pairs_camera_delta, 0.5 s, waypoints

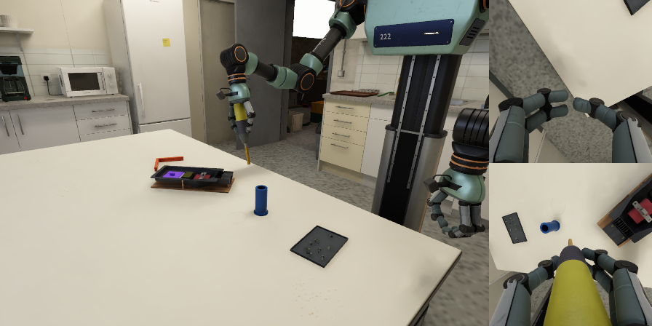R -2 -117 913, 14 98 16, -61 -5 79, 28, tips 0 -22 145, 12 24 146, -12 21 146. L 450 151 599, -1 93 36, -8 -36 93, 5, tips 0 12 130, 12 -11 130, -12 -10 131. Base. Camera 1221, 0 -94 -35

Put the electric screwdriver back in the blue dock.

R: position x=-1 y=-1 z=+0 rotation rx=+0.0 ry=+0.0 rz=+0.1 grip=-15 thumb thumb_x=+0 thumb_y=+25 thumb_z=-11 index index_x=+0 index_y=-21 index_z=-8 middle middle_x=+0 middle_y=-18 middle_z=-6 | L: position x=+0 y=+0 z=+0 rotation rx=+0.1 ry=+0.0 rz=+0.0 thumb thumb_x=+0 thumb_y=+0 thumb_z=+0 index index_x=+0 index_y=-1 index_z=+1 middle middle_x=+0 middle_y=-1 middle_z=+0 | base forward=-14 left=+71 turn_left=-0.1
